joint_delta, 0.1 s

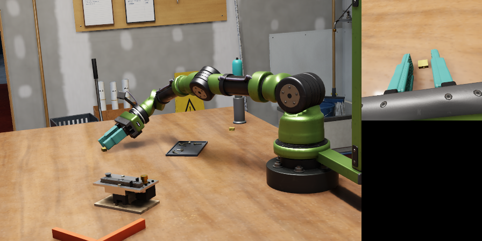R joints 59 86 -36 29 69 98 42, 414 -515 25, 84 22 -49, 26 -97 0, 32. Camera 561 1185 455, -22 -95 -22, -97 24 -7

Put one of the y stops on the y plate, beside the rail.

R501507501492502494506500
